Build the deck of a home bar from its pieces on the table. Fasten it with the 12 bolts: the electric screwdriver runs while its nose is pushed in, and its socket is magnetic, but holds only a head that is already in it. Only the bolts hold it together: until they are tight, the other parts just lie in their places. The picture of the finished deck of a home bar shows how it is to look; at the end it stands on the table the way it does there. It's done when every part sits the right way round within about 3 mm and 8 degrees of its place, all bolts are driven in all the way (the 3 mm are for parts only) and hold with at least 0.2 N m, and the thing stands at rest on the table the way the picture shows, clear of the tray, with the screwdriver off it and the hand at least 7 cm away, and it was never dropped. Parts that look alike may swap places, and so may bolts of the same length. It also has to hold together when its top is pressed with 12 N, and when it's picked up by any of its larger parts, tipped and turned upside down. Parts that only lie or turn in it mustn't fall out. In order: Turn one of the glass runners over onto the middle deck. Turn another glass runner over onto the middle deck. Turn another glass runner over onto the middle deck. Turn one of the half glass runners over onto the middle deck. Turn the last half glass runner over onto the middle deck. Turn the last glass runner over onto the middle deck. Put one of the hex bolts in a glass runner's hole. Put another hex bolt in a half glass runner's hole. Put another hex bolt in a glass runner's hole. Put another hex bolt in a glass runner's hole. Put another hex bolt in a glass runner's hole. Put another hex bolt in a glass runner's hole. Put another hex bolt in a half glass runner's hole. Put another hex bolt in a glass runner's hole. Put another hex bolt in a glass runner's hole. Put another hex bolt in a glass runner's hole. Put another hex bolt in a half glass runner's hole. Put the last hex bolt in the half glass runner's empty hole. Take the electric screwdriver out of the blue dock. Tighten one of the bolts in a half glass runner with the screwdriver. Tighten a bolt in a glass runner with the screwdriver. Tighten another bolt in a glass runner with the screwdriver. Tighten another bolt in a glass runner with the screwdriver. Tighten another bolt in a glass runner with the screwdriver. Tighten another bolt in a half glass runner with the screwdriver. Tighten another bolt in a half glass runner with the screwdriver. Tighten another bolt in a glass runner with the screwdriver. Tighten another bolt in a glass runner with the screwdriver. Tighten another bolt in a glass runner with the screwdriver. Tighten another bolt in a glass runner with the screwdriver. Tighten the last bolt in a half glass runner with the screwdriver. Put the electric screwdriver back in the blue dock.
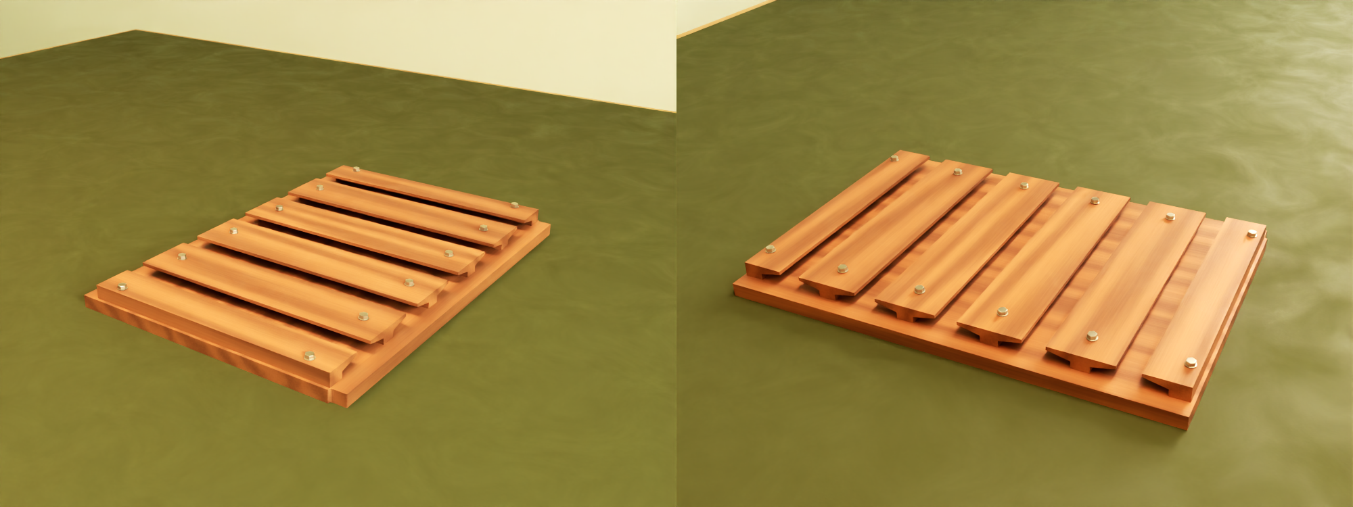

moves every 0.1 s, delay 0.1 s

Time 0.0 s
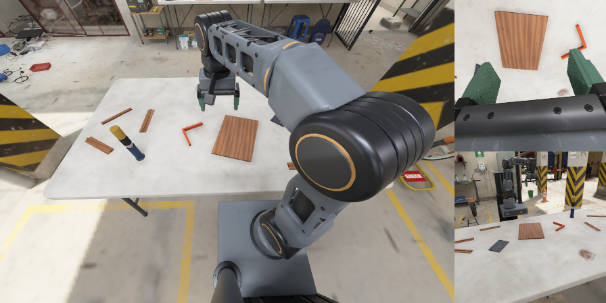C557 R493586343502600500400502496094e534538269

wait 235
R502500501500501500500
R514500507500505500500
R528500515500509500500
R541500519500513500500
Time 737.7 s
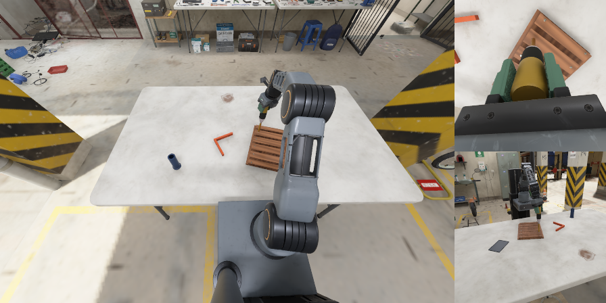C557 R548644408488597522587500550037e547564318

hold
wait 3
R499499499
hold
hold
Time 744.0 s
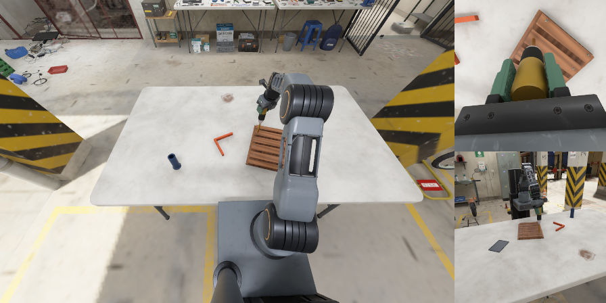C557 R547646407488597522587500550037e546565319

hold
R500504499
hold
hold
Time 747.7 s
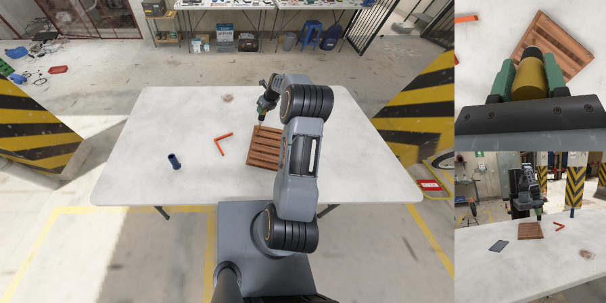C557 R547647407488597522587500550037e546565319

R504499500500500502500
R516500500500500509500
R528502501500500515500
R533504501500500518500
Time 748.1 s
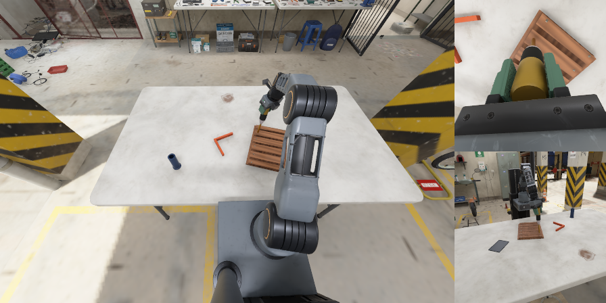C557 R552646407479595522586508550037e549565319

R532506501500500517500
R530507500500500517500
R526506500501500514500
R517501499501501508500
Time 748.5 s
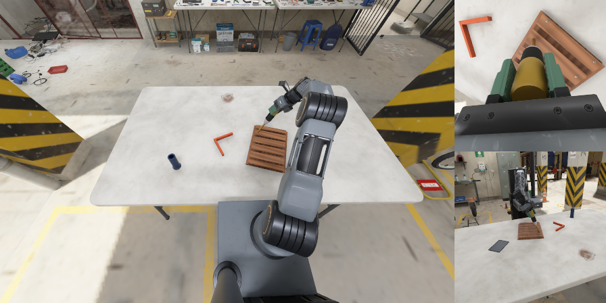C557 R564649407452585521580532550037e561573321

R508496498500501502500
R504493495500500499500
R503495494
hold
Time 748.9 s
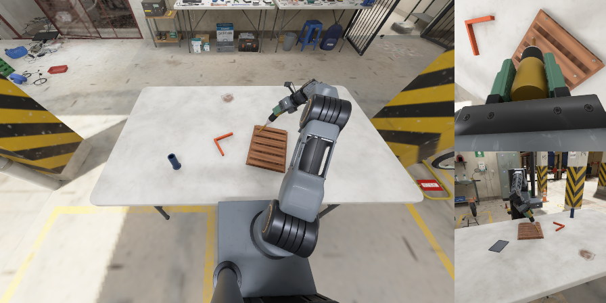C557 R567648406449583522579535550037e565575321

R501498499
R500498500
hold
hold
hold
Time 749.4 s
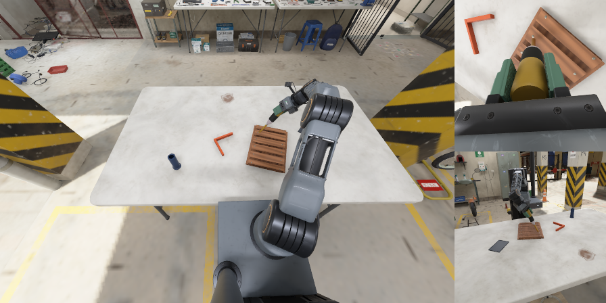C557 R568648406449583522579535550037e565574321

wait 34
R494491495500500497500
R484481489500500492500
R473478482500500487500
R466482478499500483500
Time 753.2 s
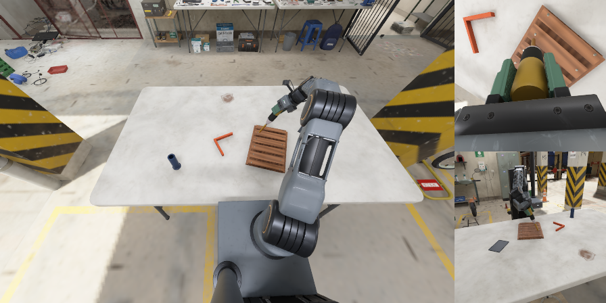C557 R563643403456587522582528550037e562569318

R464490477499500481500
R464496477500500481500
R471503481500500485500
R481508488499500491500
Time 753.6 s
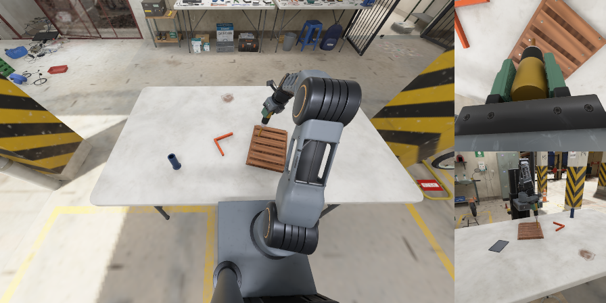C557 R549640393481596523586505550037e549555308

R491507495499500496500
R497503498
hold
hold
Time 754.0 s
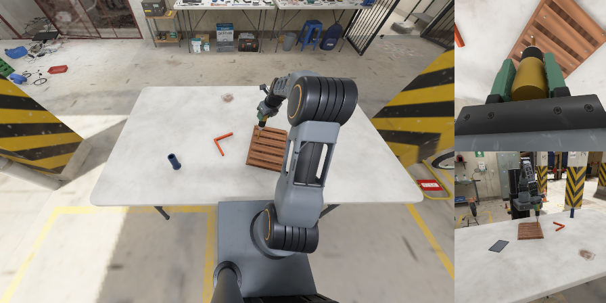C557 R545643391487597522587500550037e545553306

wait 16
R500499500
R498499502
R497499503
R496500504
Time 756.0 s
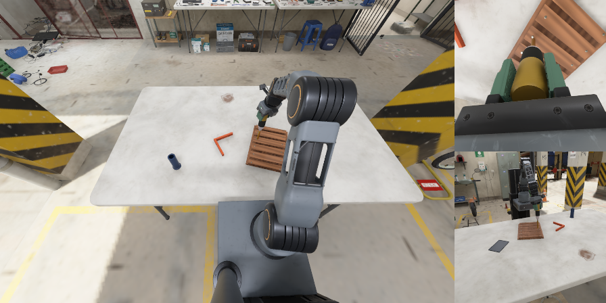C557 R545643392487597522587500550037e545553307

R497500503
R498500502
R499499501
hold
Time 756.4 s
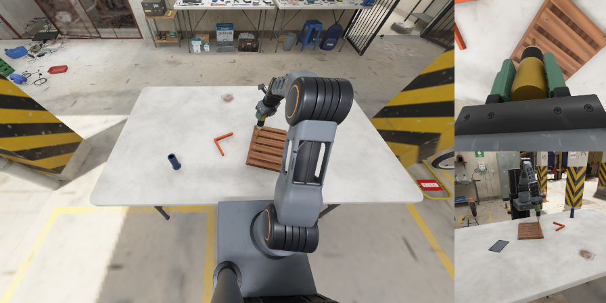C557 R544644393487597522587500550037e544554308

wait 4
R500499500
R501501500
hold
hold
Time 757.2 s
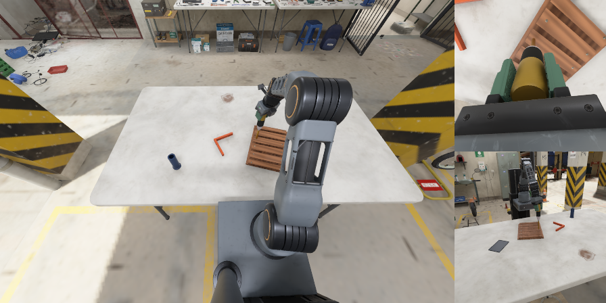C557 R544644393487597522587500550037e544554308

R500500500
hold
R501500500
R500500500
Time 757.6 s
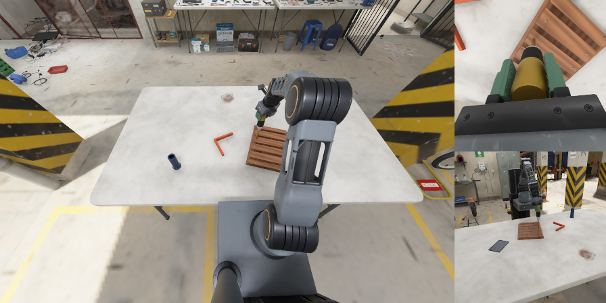C557 R544644393487597522587500550037e544555308

R500501500
R500502500
hold
R500503499
hold
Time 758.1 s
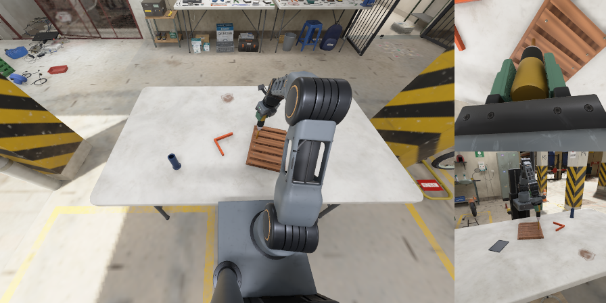C557 R544645393487597522587501550037e545555309

hold
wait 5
R500503500
R500504500
R500504500
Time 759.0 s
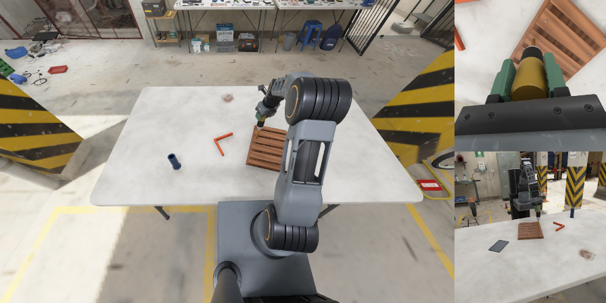C557 R544645393487597522587500550037e545555309

R500504500
hold
hold
hold
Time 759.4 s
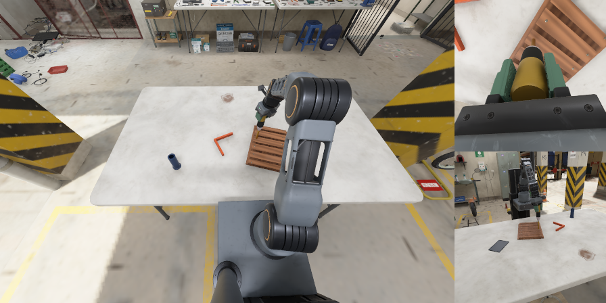C557 R544645393487597522587500550037e545555309

R500504500
hold
hold
hold
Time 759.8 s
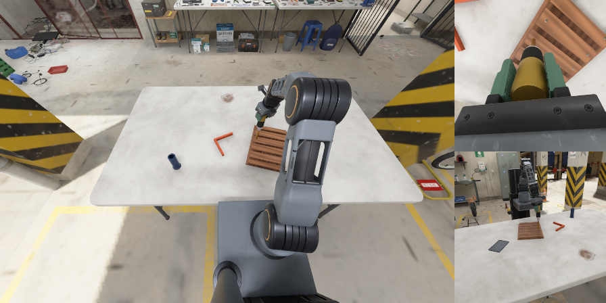C557 R544645393487597522587500550037e545555309

hold
hold
hold
hold
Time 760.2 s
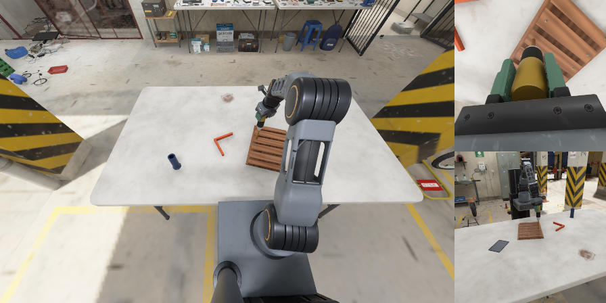C557 R544645393487597522587500550037e545555309

R499504500
hold
hold
hold
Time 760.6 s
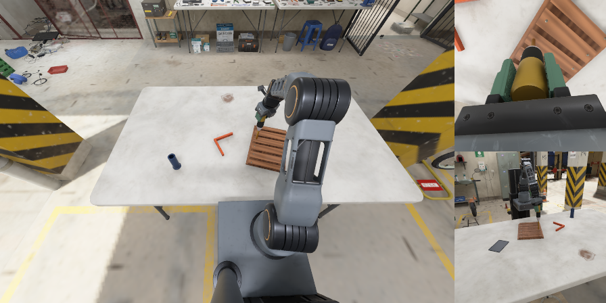C557 R544646393487597522587500550037e544555309

hold
hold
hold
hold
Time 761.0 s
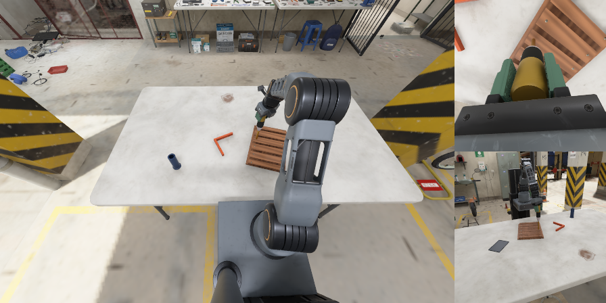C557 R544646393487597522587500550037e544555309

hold
hold
R500504500
hold
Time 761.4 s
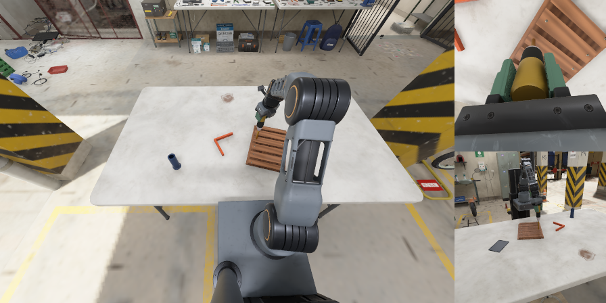C557 R544646393487597522587500550037e544555309

hold
hold
hold
hold
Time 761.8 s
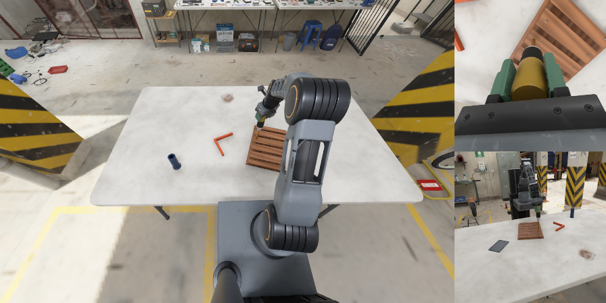C557 R544646393487597522587500550037e545555309

hold
hold
hold
hold
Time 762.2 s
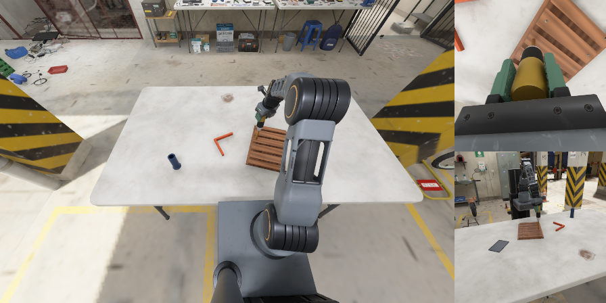C557 R544646393487597522587500550037e545555309

R500503500
hold
hold
R501504500
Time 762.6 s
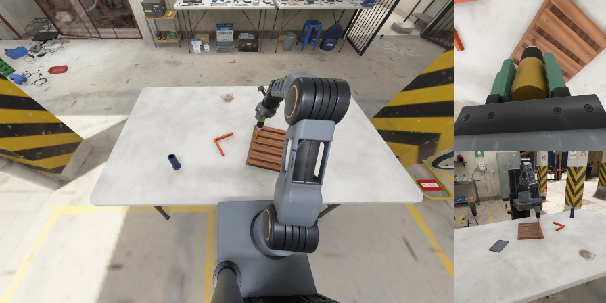C557 R544646393487597522587500550037e545555309

hold
hold
hold
R499503500
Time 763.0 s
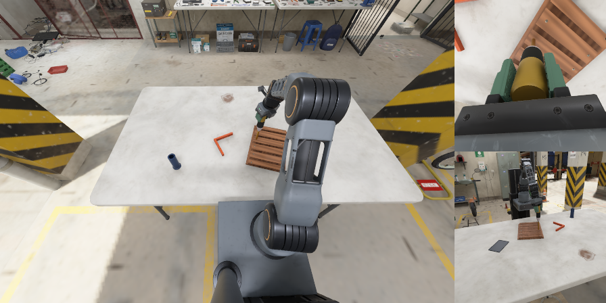C557 R544646393487597522587501550037e545555309

hold
hold
hold
hold
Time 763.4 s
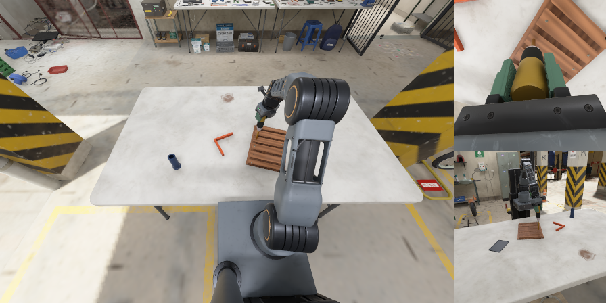C557 R544646393487597522587500550037e545555309

hold
hold
hold
R500503500
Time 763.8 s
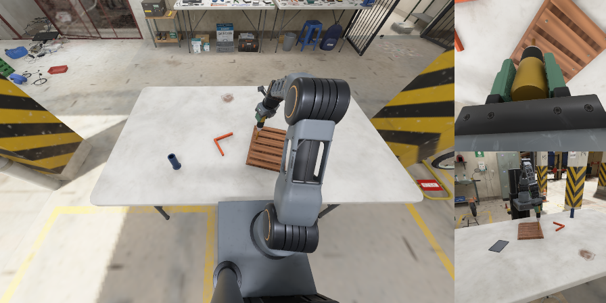C557 R544646393487597522587500550037e545555309

hold
hold
hold
R500503500
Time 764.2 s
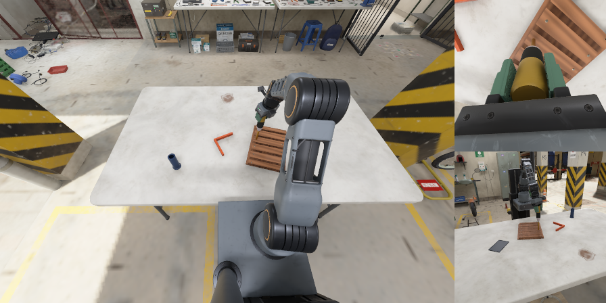C557 R544647393487597522587500550037e545555309

hold
hold
R500504500
hold
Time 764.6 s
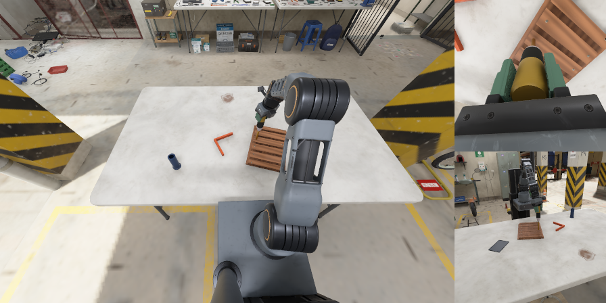C557 R544647394487597522586500551037e545556309

hold
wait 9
R500502500
R500500500
R502498501499500501500
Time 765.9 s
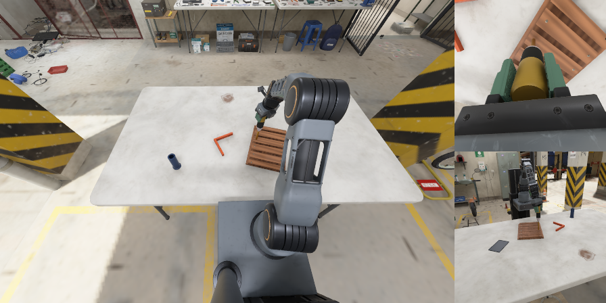C557 R544647394487597522587500550037e545556310

R512499506496500507500
R523501512493500513500
R528504515491500515500
R527506515492500515500
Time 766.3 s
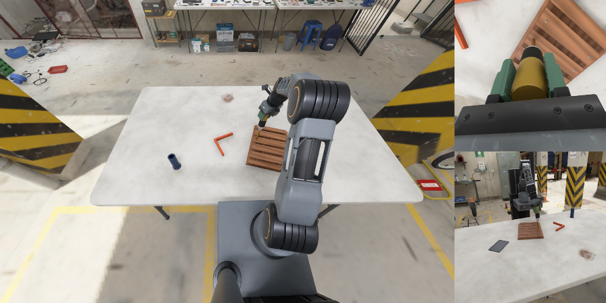C557 R548646396477596516586513550037e549559313

R526508515492500514500
R524507514493500513500
R516503508496500508500
R507497502
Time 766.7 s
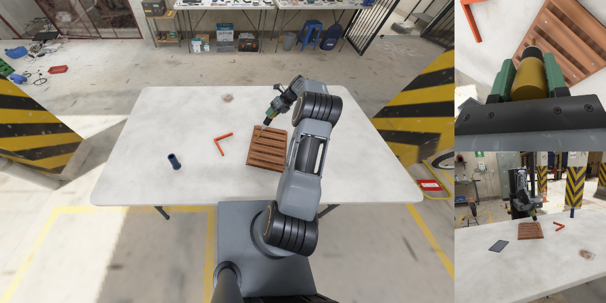C557 R559649402455589503580539546037e559576323

R503494496
R503494494
R504496495
R501498498499500501500
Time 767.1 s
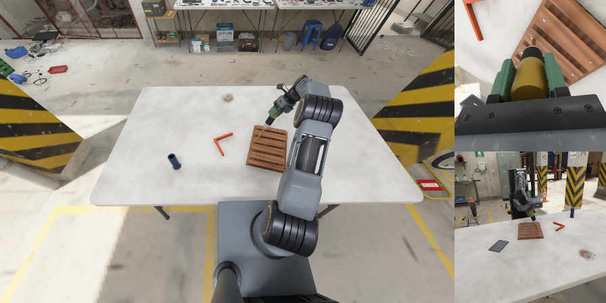C557 R561648401453588503579540546037e561576323

hold
hold
hold
hold
hold
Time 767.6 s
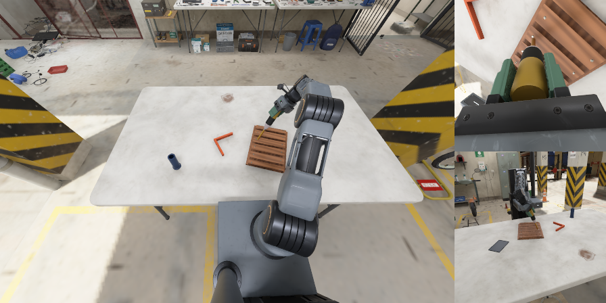C557 R561648401453588502579541546037e561576323

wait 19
R500497499
R496490494501500497500
R490482487503500494500
R482479479505500491500
R477482474506500489500
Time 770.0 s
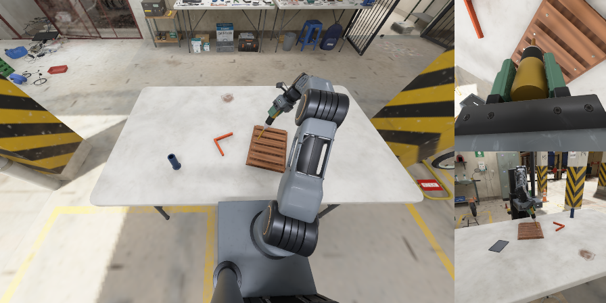C557 R559644397458591505581535547037e559570320

R474486470507500488500
R473489468507500487500
R474495467507500486500
R475501469507500487500
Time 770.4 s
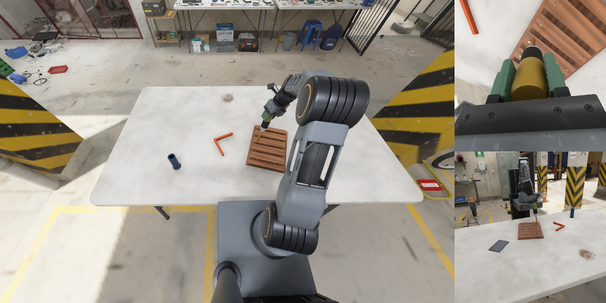C557 R548639385476596516586514550037e549553305

R481506478505500491500
R490508488503500495500
R497506496
R499502498
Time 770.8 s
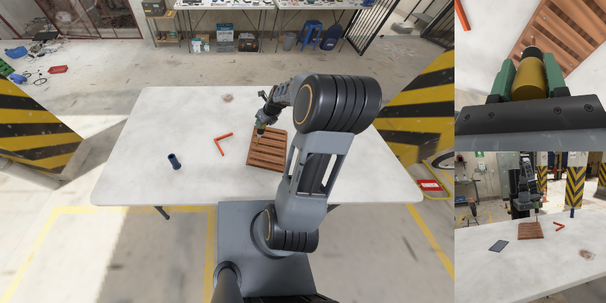C557 R542642377487597522587500550037e543546296

hold
hold
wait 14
R500499501
R499500503
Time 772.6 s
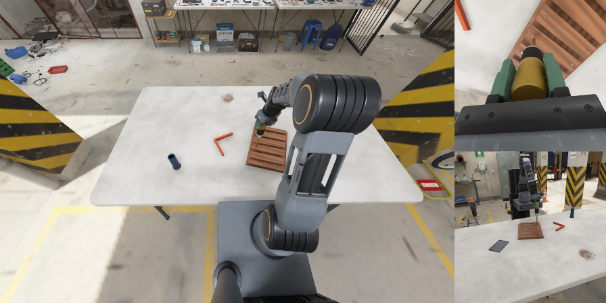C557 R541642377487597522587500550037e543546296

R497500504
R497500503
R497500502
R498500502
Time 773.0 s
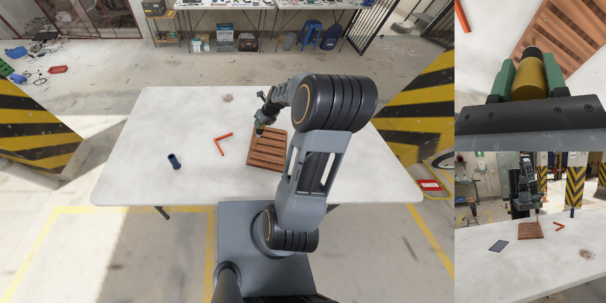C557 R540643378487597522587500550037e543547297

hold
R500499501
hold
hold
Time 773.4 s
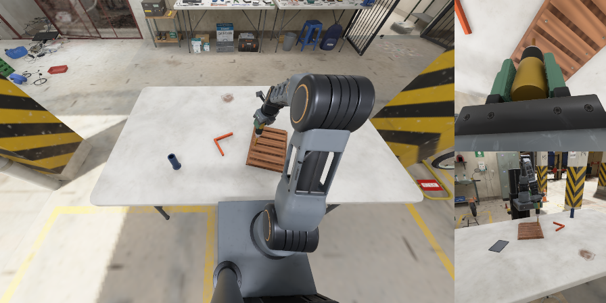C557 R540643379487597522587500550037e543547298

hold
hold
R500498499
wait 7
R501500500
R501501500
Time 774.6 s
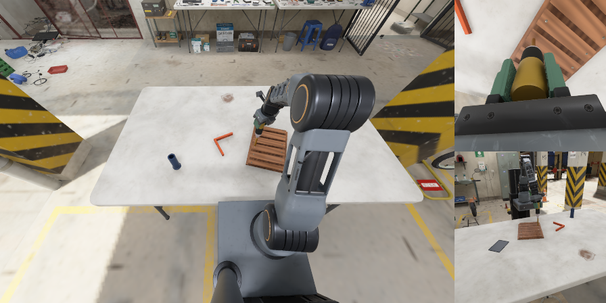C557 R540643379487597522587500550037e543547297

R501501500
hold
hold
R501500499
